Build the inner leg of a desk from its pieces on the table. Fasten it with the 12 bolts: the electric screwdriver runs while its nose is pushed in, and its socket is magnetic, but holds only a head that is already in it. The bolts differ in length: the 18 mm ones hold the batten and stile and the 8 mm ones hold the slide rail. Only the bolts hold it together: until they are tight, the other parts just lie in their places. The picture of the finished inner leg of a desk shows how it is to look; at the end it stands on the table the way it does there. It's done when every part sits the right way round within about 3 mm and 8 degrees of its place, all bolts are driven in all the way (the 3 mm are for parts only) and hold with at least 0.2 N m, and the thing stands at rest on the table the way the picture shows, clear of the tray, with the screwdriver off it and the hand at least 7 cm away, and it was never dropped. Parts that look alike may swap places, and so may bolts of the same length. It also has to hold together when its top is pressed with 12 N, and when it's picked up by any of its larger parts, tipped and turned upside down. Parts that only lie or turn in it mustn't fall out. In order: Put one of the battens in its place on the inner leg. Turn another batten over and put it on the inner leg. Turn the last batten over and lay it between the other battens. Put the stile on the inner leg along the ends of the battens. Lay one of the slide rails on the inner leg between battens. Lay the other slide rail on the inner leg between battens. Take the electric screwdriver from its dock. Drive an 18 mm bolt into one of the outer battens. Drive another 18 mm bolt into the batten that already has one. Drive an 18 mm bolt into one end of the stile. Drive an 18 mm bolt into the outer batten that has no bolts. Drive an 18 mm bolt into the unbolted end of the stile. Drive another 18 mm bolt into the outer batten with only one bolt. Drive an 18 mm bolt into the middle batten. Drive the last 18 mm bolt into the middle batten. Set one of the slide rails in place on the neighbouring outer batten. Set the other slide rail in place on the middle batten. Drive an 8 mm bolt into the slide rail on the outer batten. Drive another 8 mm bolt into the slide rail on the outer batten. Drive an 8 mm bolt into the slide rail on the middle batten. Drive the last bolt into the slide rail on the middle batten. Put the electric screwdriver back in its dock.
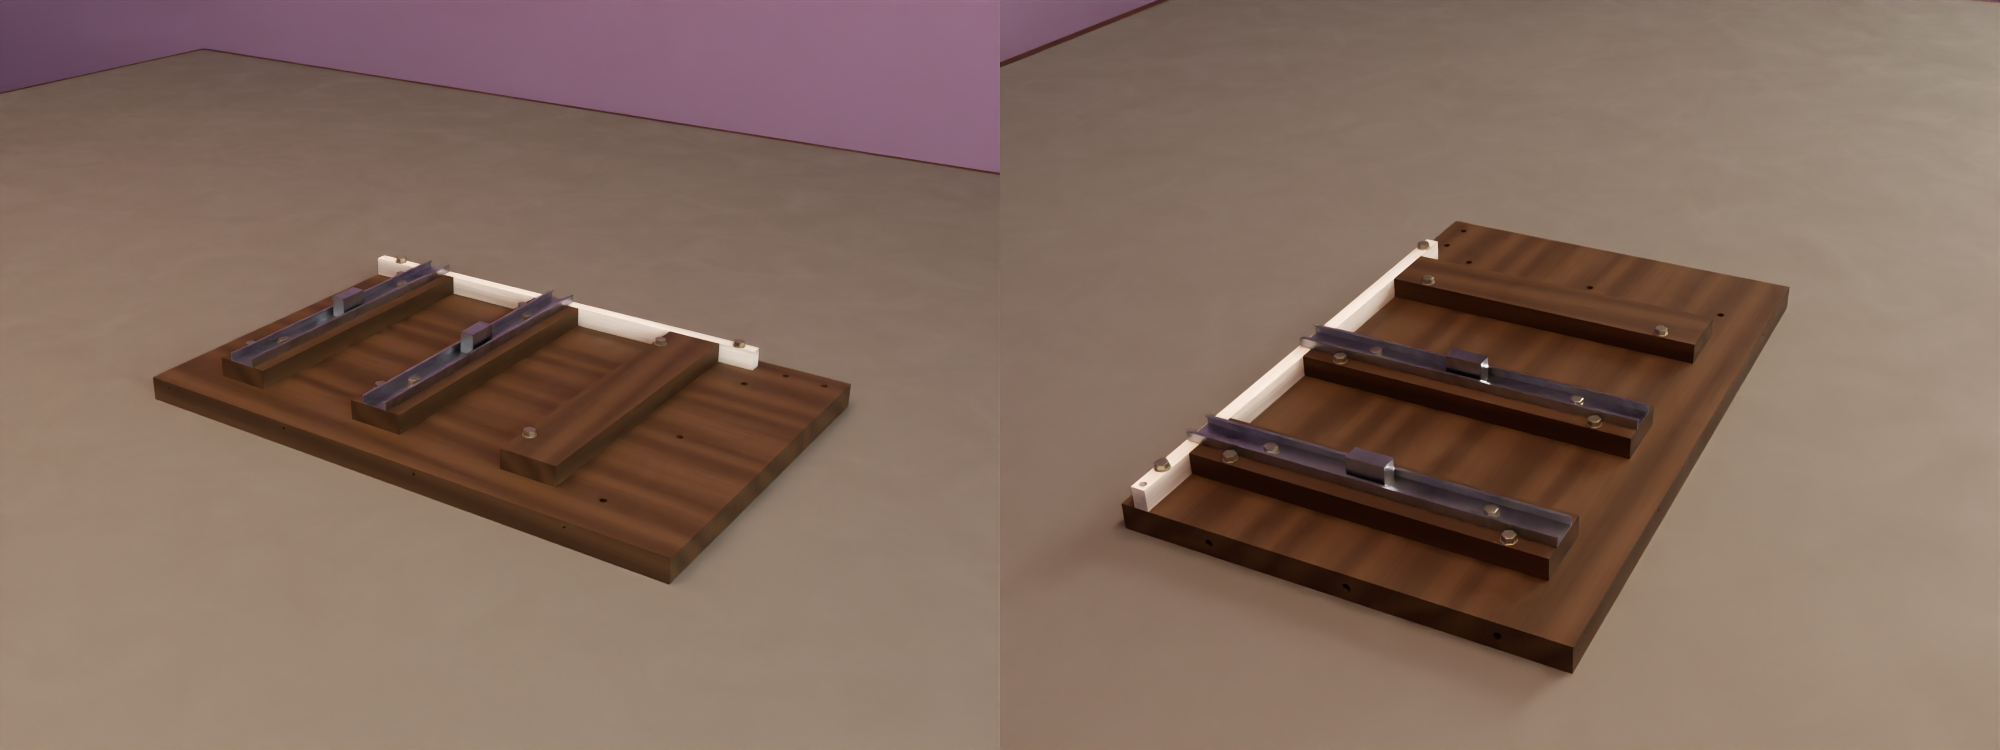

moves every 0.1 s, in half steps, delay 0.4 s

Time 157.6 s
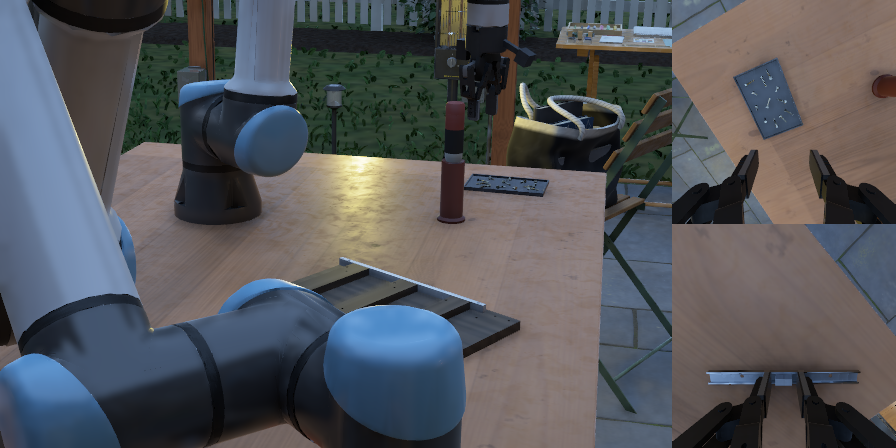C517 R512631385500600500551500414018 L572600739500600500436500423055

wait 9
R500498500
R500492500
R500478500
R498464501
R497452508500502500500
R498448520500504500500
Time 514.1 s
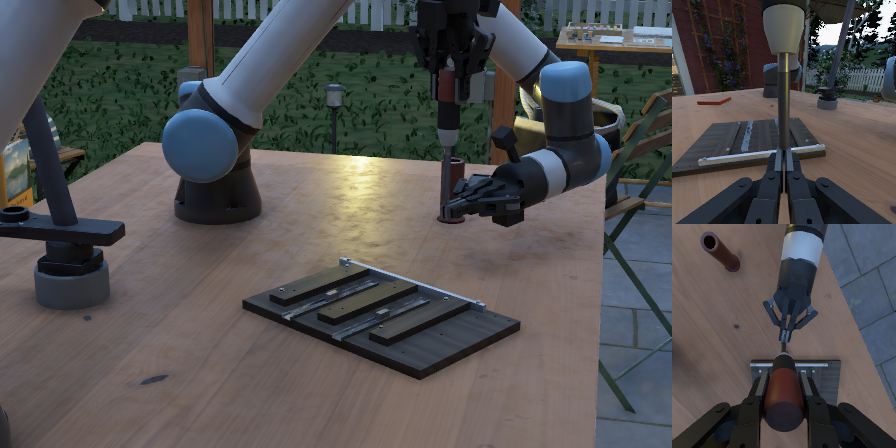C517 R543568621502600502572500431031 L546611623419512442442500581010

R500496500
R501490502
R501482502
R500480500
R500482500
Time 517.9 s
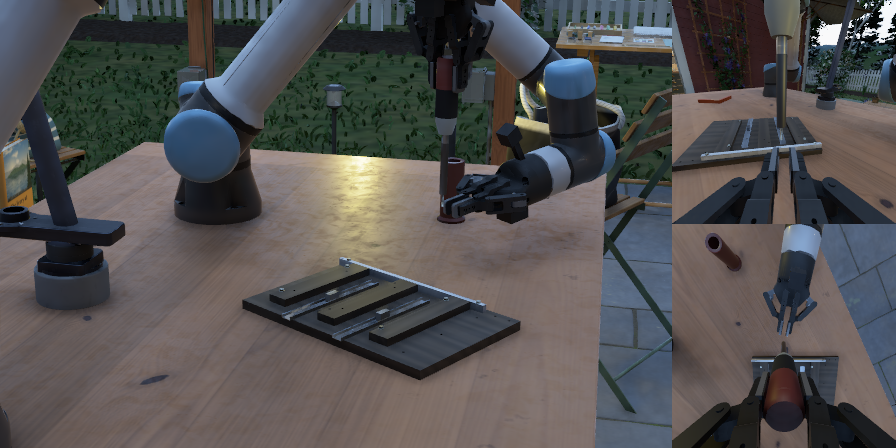C517 R542564620502600502572500431031 L548611626419513443442497581009

R432516427 L521486604581478517500
R434518426 L523488603581474516500
R435520425 L523486603580470514500
R438520426 L520490602577466513500
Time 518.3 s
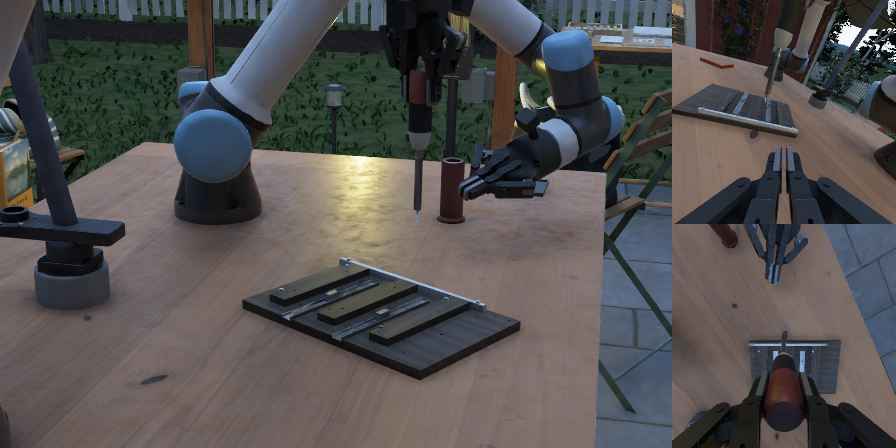C517 R531567607502600502572500431031 L555608643421527445438461568004

R439522428 L520494602577462513500
R448526440 L519504601574458510500
R459530455 L520512602574456505500
R473532472 L522522602571452504500
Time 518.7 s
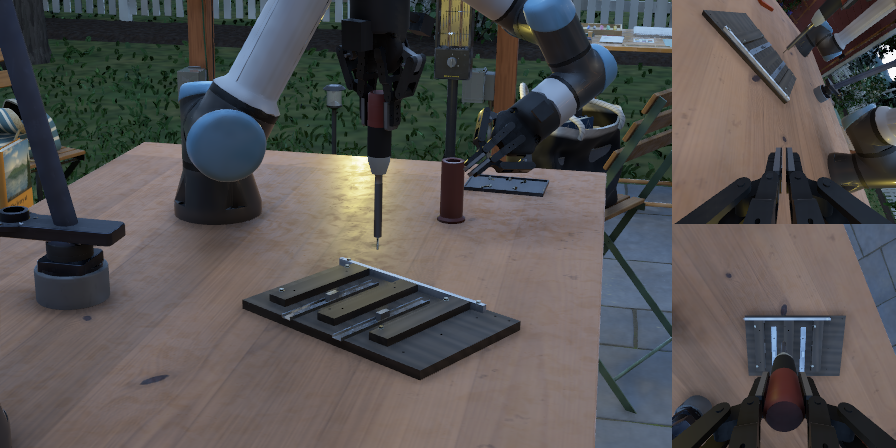C517 R516571591502600502572500431031 L559605665427548452437425520004

R488530488 L525526598569450503500
R496522495 L526530602565446500500
R498510501 L524530603564444497500
L521530604561440496500
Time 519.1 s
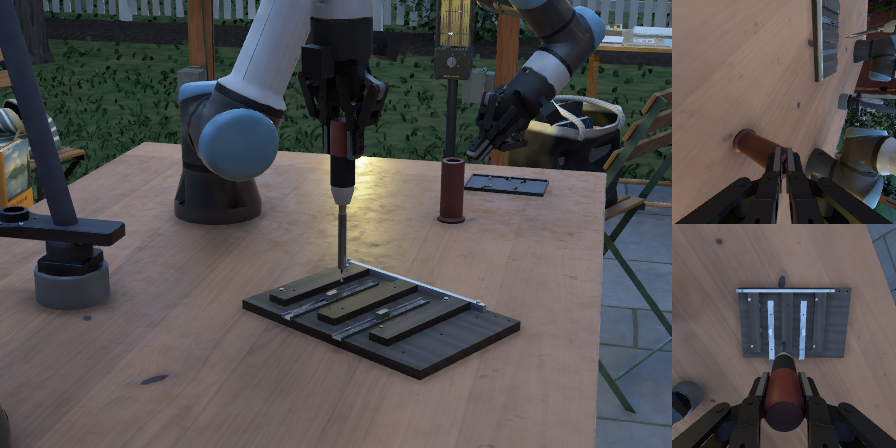C517 R505578577502600502572500431031 L563606688436567462447426458004

R500500500 L522530602558440493500
L519532590551446491500
L518536577544452490500
L512538554529466492500
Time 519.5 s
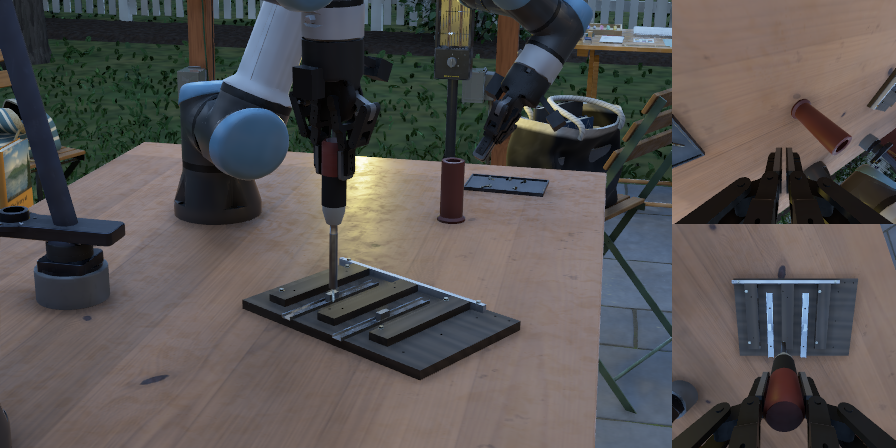C517 R503583576502600502572500431031 L569612710448581475476457413004

L506536530517482495500
L503530512509492496500
L503518501
L502508499
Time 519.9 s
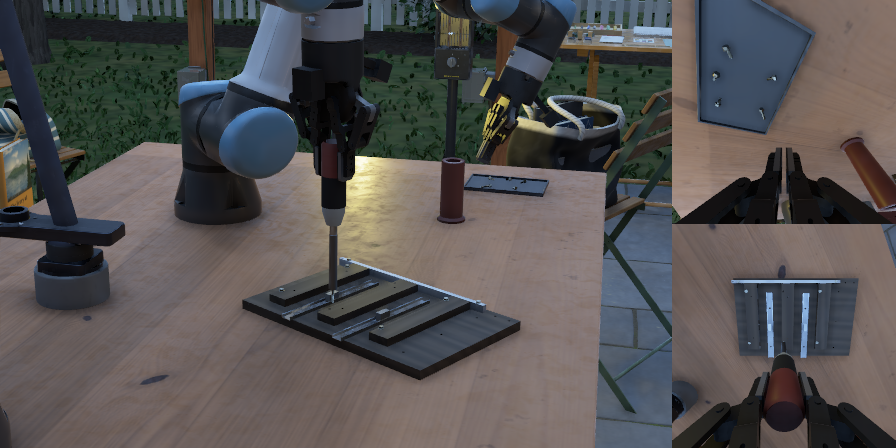C517 R503583576502600502572500431031 L573619730460591488515493401004

hold
hold
L500500500
hold
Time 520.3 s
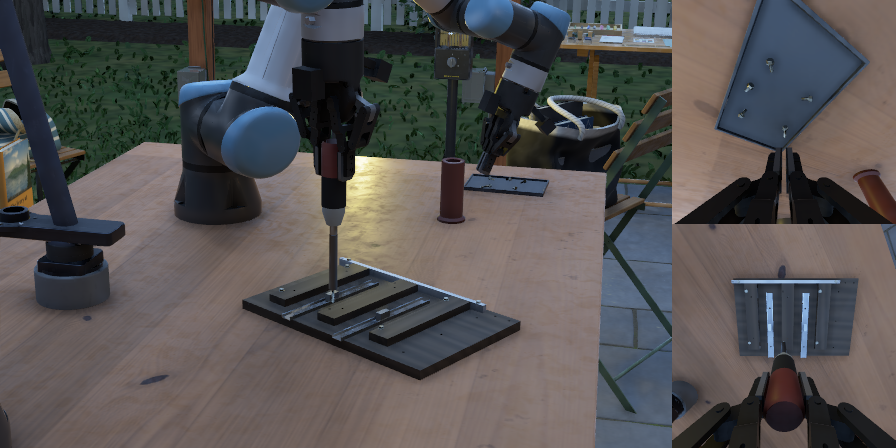C517 R503583576502600502572500431031 L574625734463593491524500403004

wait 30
L500502500
R497500499 L500506500500502500500
R495500498 L497512499500504500500
R494502496 L497518499500504500500
R494504496 L500520500500504500500
R497504499 L503516501
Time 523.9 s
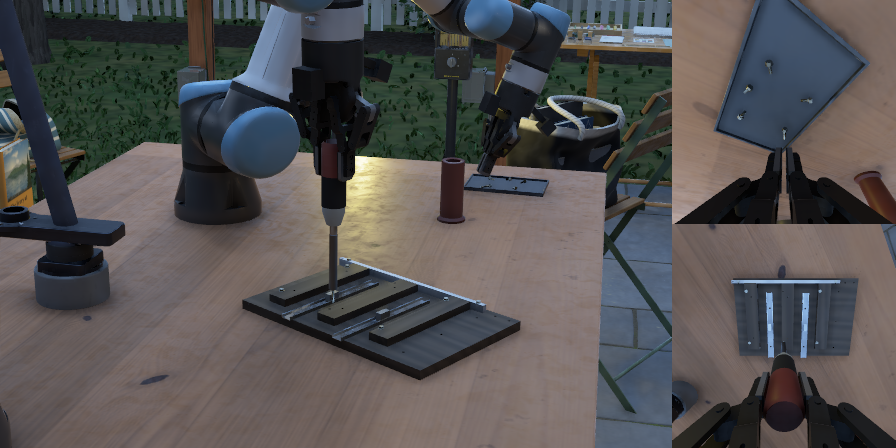C517 R503583576502600502572500431031 L574625734463593491523500403004

R500504500 L504510500
R500506500 L507506501
R500506500 L510504502
R498504501 L512502502
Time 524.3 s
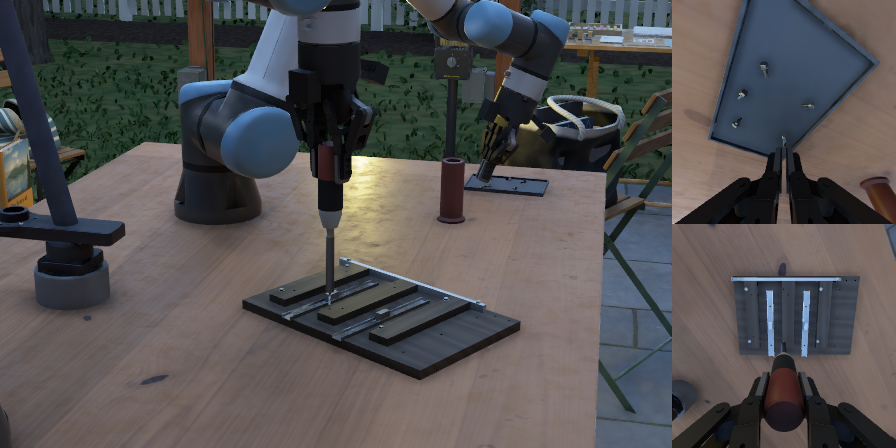C517 R502584575502600502572500431031 L573629734463593492520500402004

L513502501
L512500503500500496500
L511500504502500490500
L505502502506500473500
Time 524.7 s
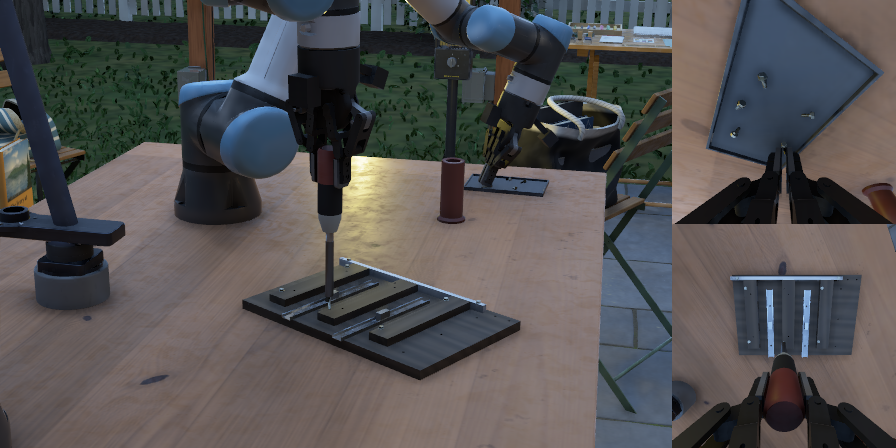C517 R502585575502600502572500431031 L575631734463593493520500402003

L503504501510500457500
L500502500509500455500
L497502499509500459500
L497502499505500476500
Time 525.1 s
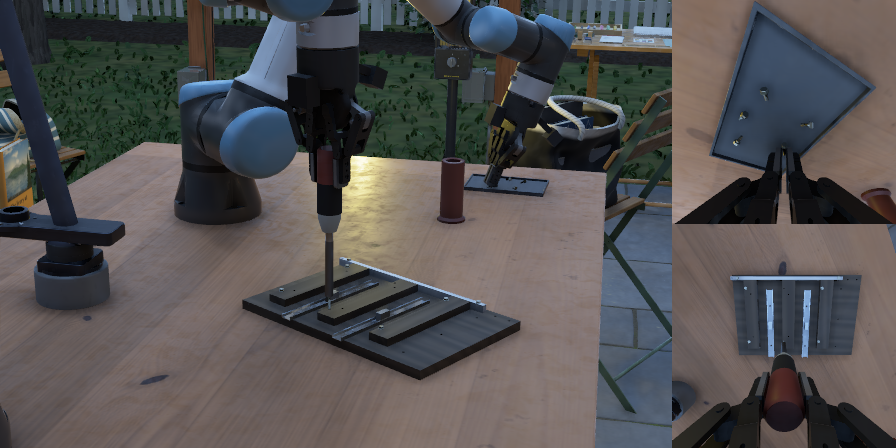C517 R502585575502600502572500431031 L577631735466594493520500402004

L497502499502500490500
hold
R500502500
L497500499
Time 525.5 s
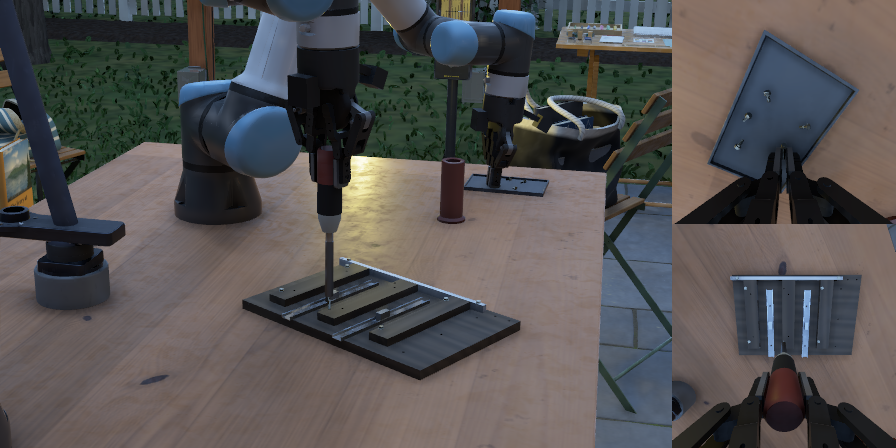C517 R502585575502600502572500431031 L578632735495600499520500402004

hold
hold
hold
hold
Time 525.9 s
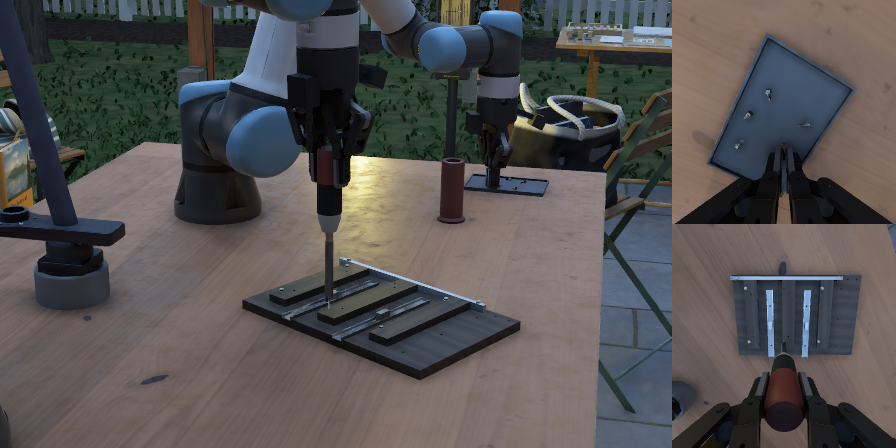C517 R502585575502600502572500431031 L578632735500600500520500402004

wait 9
R499498498
hold
R500496500
R500498500
R500502500
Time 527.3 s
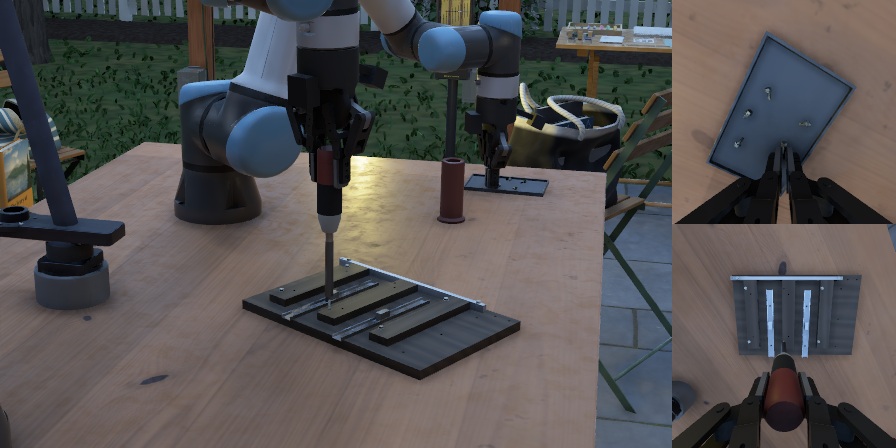C517 R502585575502600502572500431031 L577632734500600500520501402004

hold
R500504500
hold
hold
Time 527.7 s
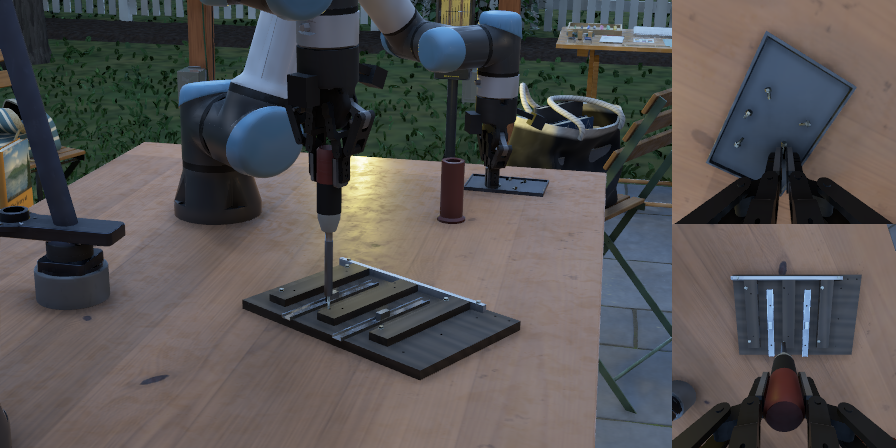C517 R502585575502600502572500431031 L577632734500600500520501402004

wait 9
R500500500
R500498500
R500496500
R501494497
R501496497
R500502500
R500506500
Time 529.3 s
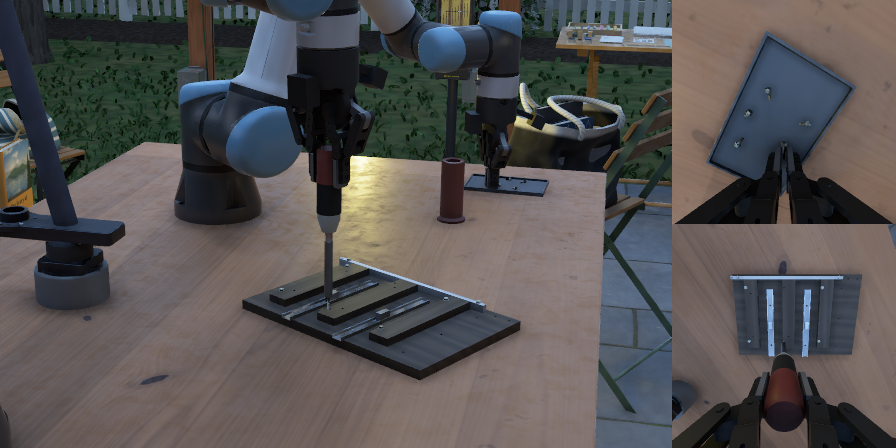C517 R502585575502600502572500431031 L577632734500600500520501402004

R500504500
R500504500
hold
hold
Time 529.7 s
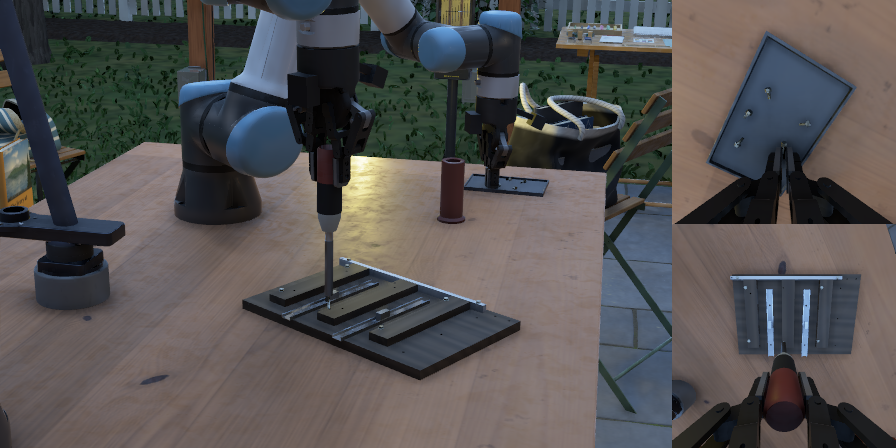C517 R502585575502600502572500431031 L577632734500600500520501402004

hold
hold
hold
hold
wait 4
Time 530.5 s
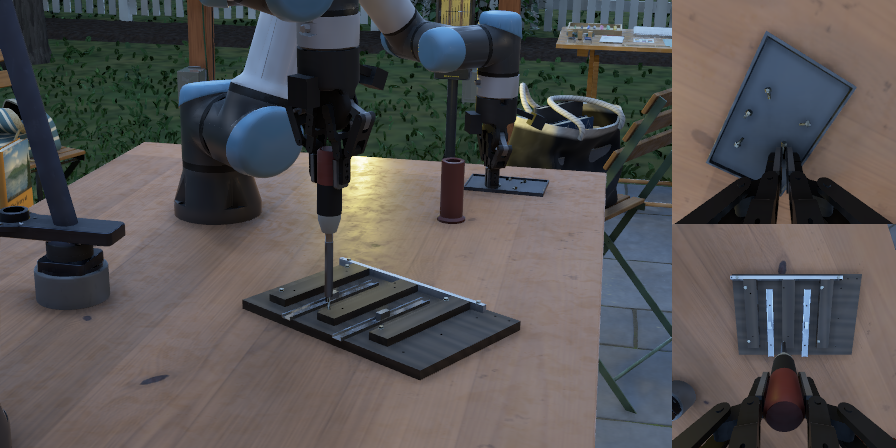C517 R502585575502600502572500431031 L577632734500600500520501402004

R500500500
R500496500
R503494501
R504488505
R505490507
R505492507
R504496505
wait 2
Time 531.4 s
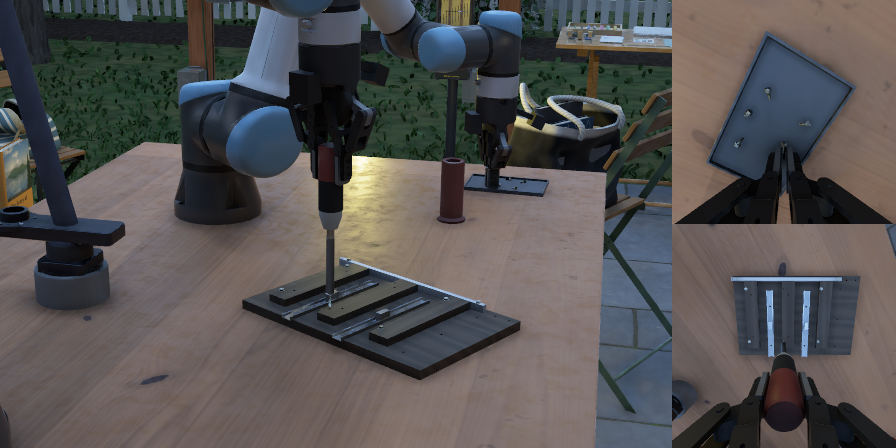C517 R502583575502600502572500431031 L577632734500600500520501402004

hold
hold
hold
hold
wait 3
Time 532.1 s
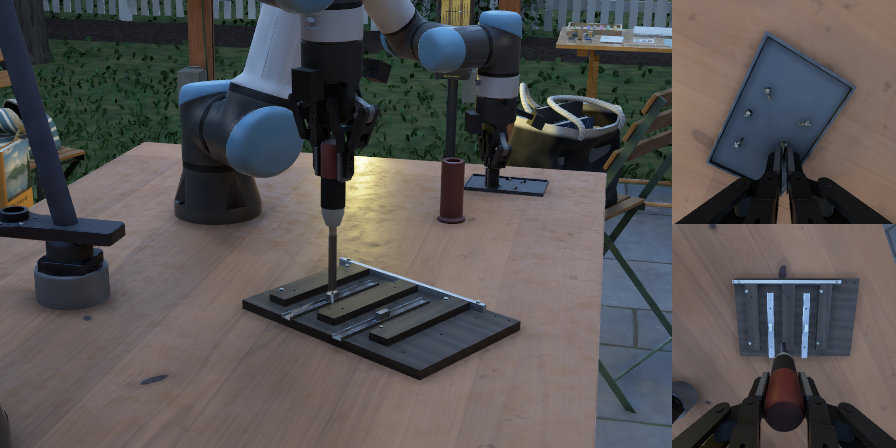C517 R503583576502600502572500431031 L577632734500600500520501402004

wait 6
R498498496
R496500495
R495500493
R495502493
R498502496
R500504500
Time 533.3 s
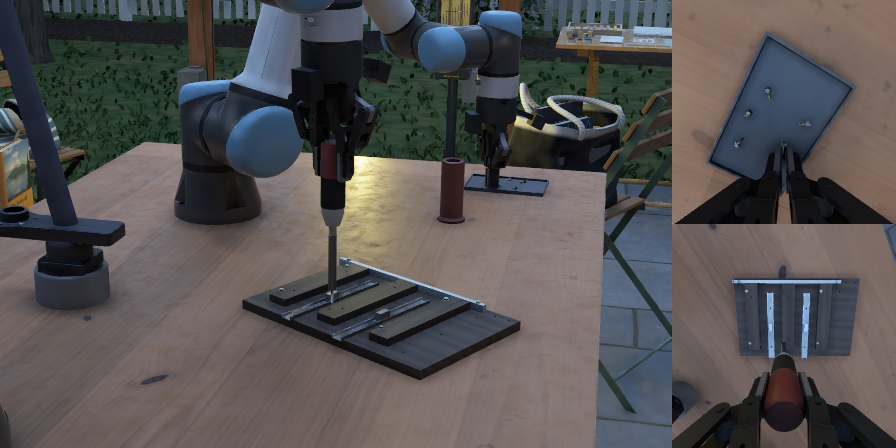C517 R503583576502600502572500431031 L577632734500600500520501402004

R500506500
R500506500
R500504500
R500502500
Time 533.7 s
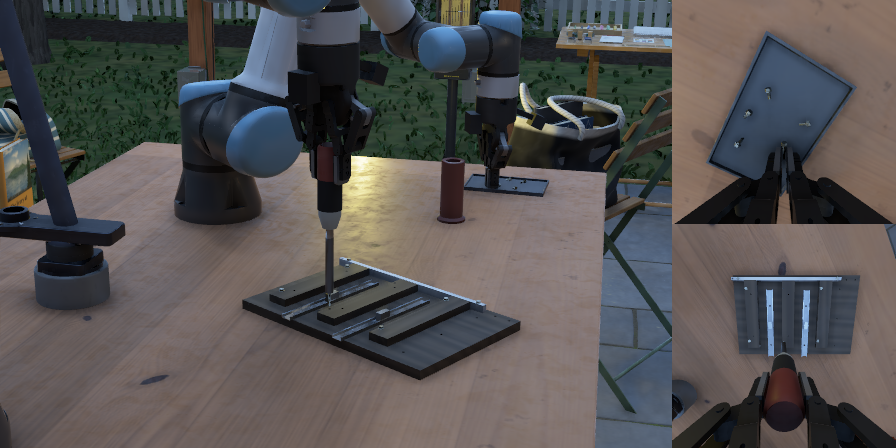C517 R502584575502600502572500431031 L577632734500600500520501402004

hold
hold
hold
hold
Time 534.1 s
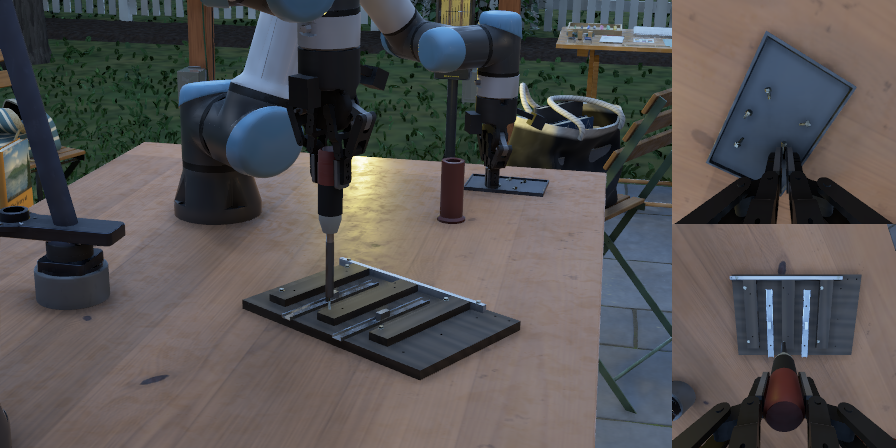C517 R502585575502600502572500431031 L577632734500600500520501402004

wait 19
R500500500 L500500500500500500495
R500502500
R500506500
R502508499
R502512499
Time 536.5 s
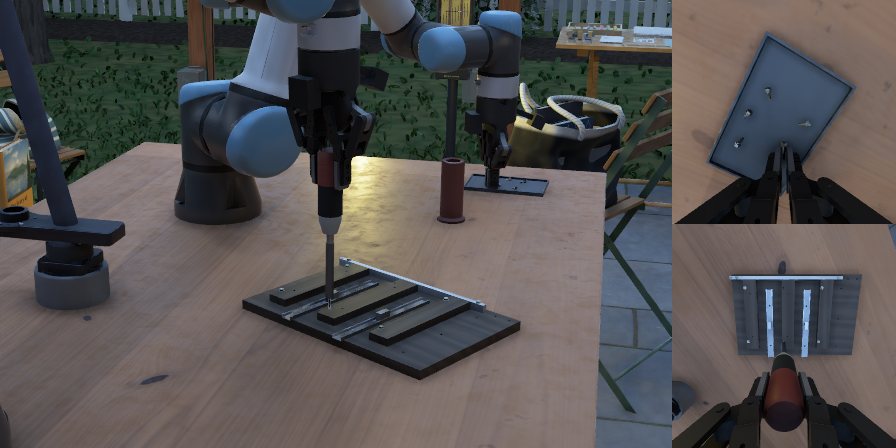C517 R502585575502600502572500431031 L577632734500600500520501402004

R500512500
R498512501
R498514501 L500498500
R500512500 L500490500
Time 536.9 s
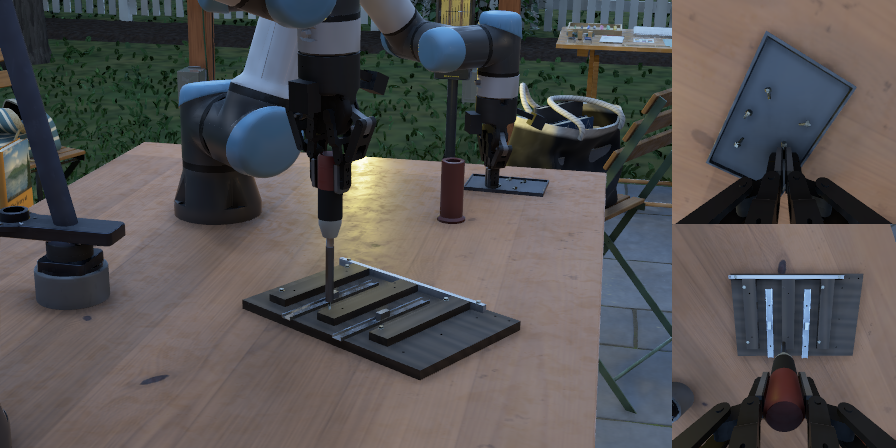C517 R502587575502600502572500431031 L577632734500600500520501402002

R500510500 L500478500
R500510500 L499464498500502500500
R500512500 L498454490498506501500
L496450476499512503500
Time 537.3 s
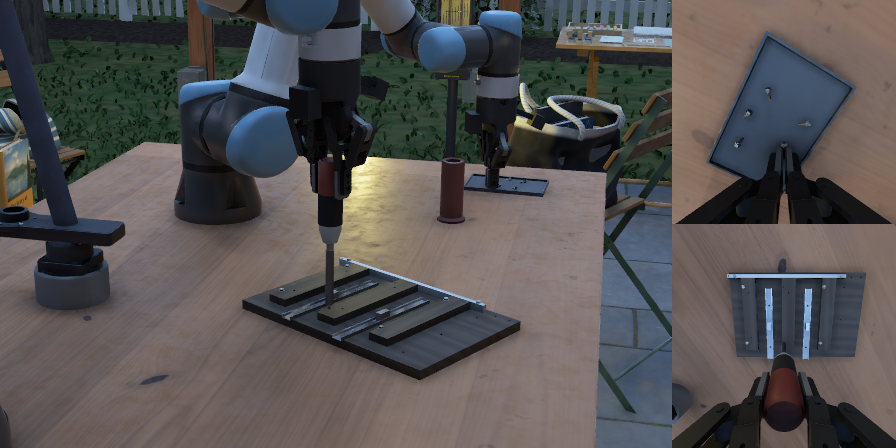C517 R502588575502600502572500431031 L577632734500600500520501402002

R499512498 L489458448498524505500
L483466425496536506500
L479474409493542505500
L475478400492546506500
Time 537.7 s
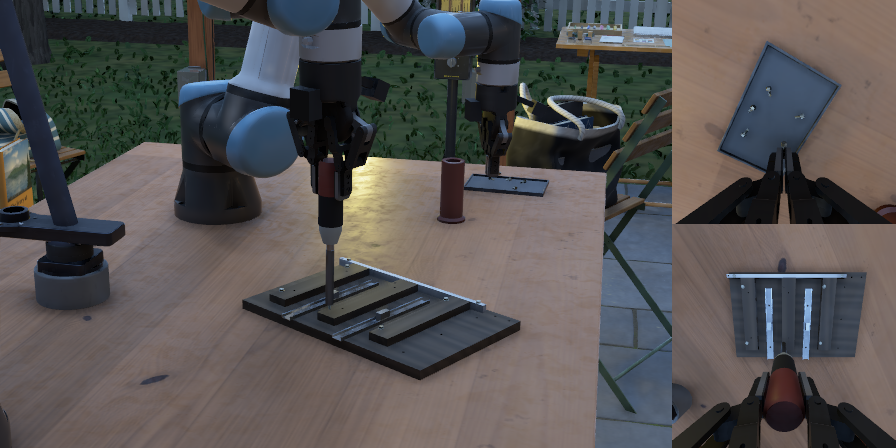C517 R502589575501600502572500431031 L577624733500600500518500402002

L474480398492548506500
L474482403490546507500
R497512499 L475482402490546507500
L477480401489548505500
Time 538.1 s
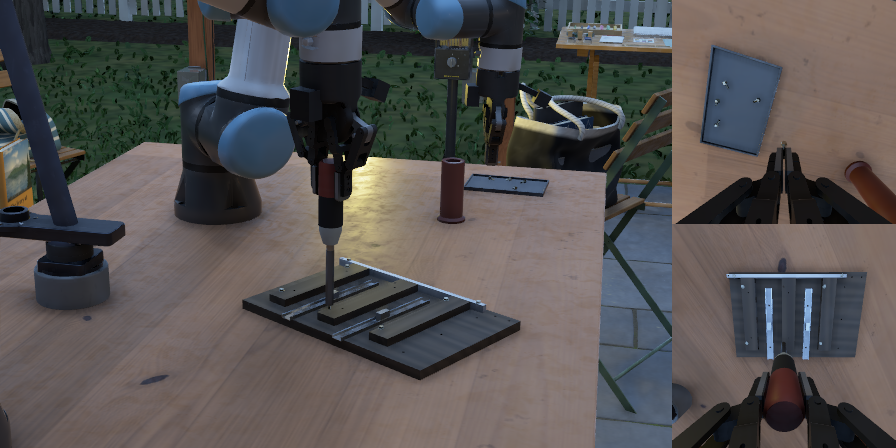C517 R502589575501600502572500431031 L574617719496600498495498400002

L478482403489548505500
R500512500 L477482405486546504500
L475482400486546504500
L475482400486546504500
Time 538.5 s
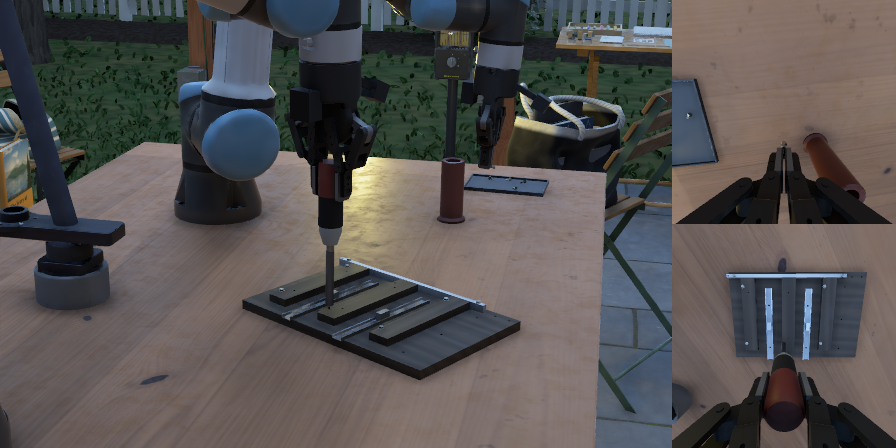C517 R502589575501600502572500431031 L568612697491599495460491409002

L475482400486548502500
L478484403486546502500
L478488403485546500500
L475496402483548501500
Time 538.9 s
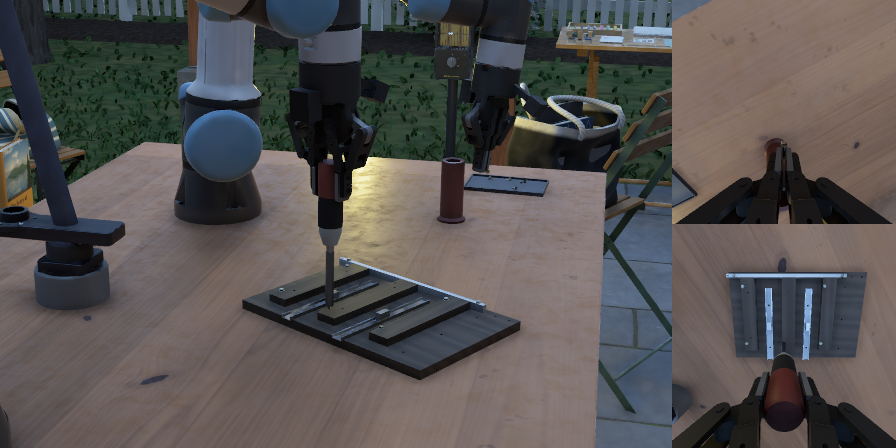C517 R502589575501600502572500431031 L563608676486599491431484429002

L475502402481550502500
L474508403481548502500
R499510498 L475506402480548500500
L477506401480548498500
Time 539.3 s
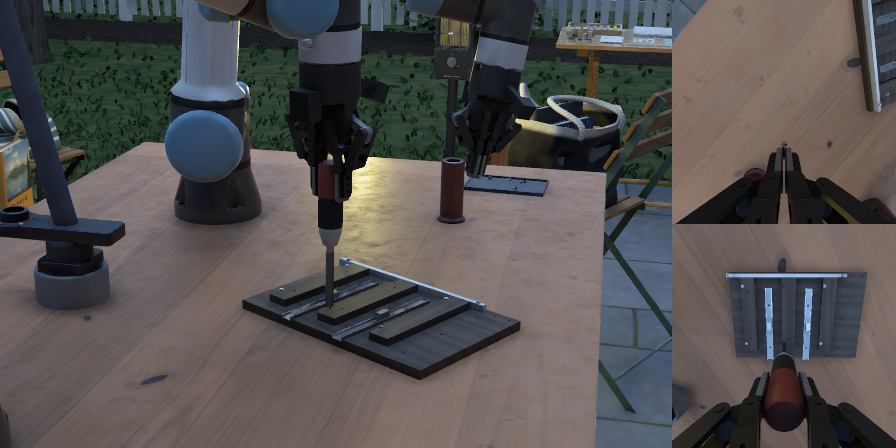C517 R502589575501600502572500431031 L558605654481597488411477460002

L477508401480548498500
L475508400478548499500
R500510500 L474508398477546497500
L476506397477546497500
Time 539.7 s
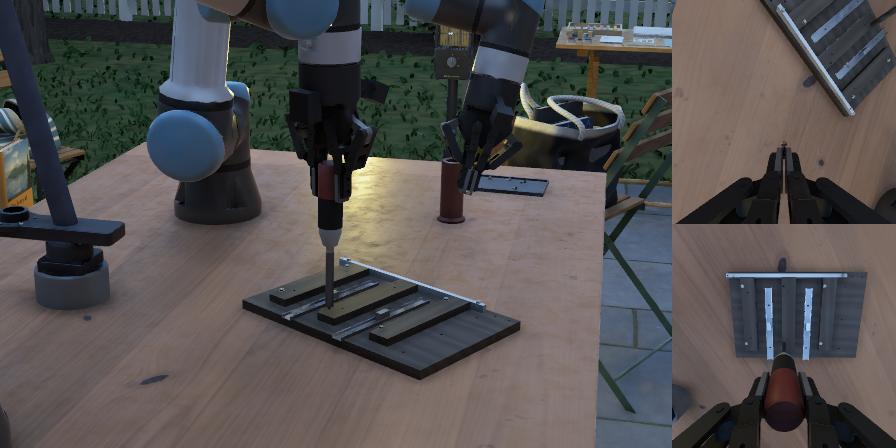C517 R502589575501600502572500431031 L552606633475595484403474498002

L476508399477546497500
L476508399476546495500
L476510397473546494500
R500510500 L476514404476542495500
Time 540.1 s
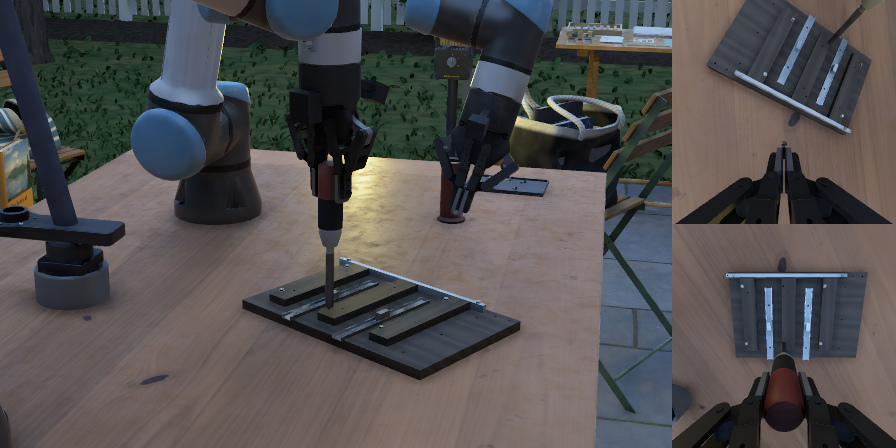C517 R502590575501600502572500431031 L547607611470593480409478536002

L479522420481534497500
R500510500 L484528442486522497500
L489536463490512498500
R499510498 L488544481
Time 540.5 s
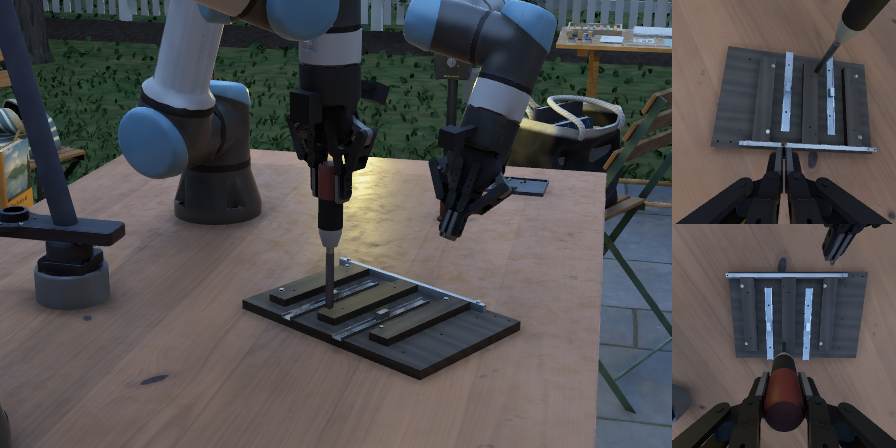C517 R502590575501600502572500431031 L542608589465591476427490568002

L488546488
L489544489
R500510500 L493536494
L497526499
